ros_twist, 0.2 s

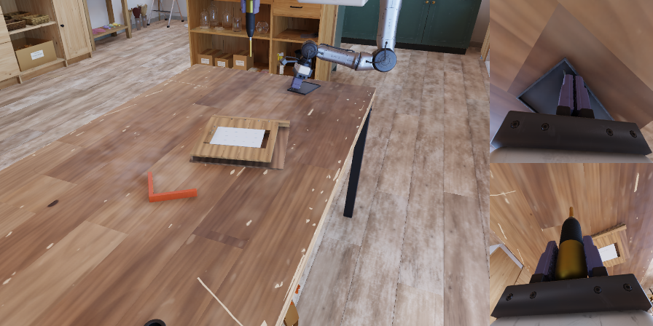R 428 -241 379, -1 0 -100, 8 100 0, 36. L 218 -94 20, 14 -26 -96, -90 -44 -1, 2. Base. Camera 1948 346 650, -80 -32 -51, -37 93 0

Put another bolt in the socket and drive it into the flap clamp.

right_twist: {linear: {x: 0.000, y: 0.000, z: 0.000}, angular: {x: 0.00, y: 0.00, z: 0.00}}
right_gripper: {position: 0.000}
left_twist: {linear: {x: 0.000, y: 0.000, z: 0.000}, angular: {x: 0.00, y: 0.00, z: 0.00}}
left_gripper: {position: 0.000}
cmd_vel: {linear: {x: 0.000, y: 0.000}, angular: {z: 0.00}}
